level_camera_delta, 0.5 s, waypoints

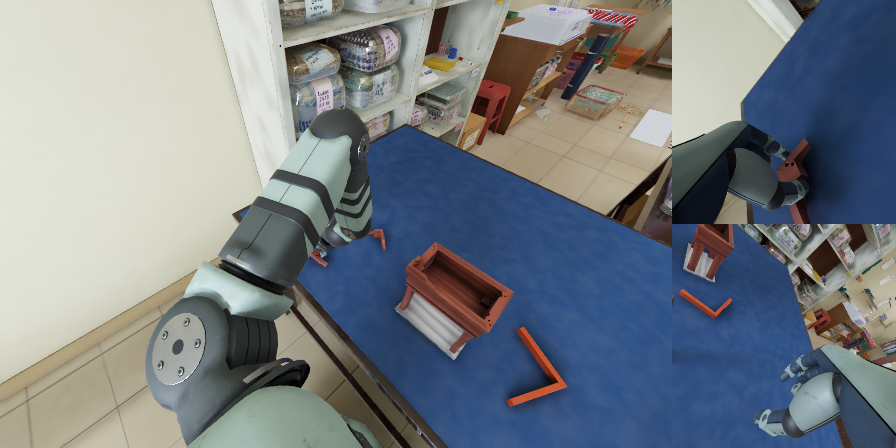R 683 356 -138, -1 100 0, 6 0 100, 26, tips 13 13 105, 12 66 106, 5 36 62, -8 34 55. L -59 658 481, -1 100 -1, 75 0 -67, 16, tips 12 -20 104, 13 -58 105, 5 -38 53, -8 -36 47. Base. Head 48 48. Camera 1437, 0 74 67, 100 0 0

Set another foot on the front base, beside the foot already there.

R500500500500500500501t500500500i500499500m500500500r500500500 L500500500500500500511t501508500i500491500m500502506r500502507 B500500500 E499500
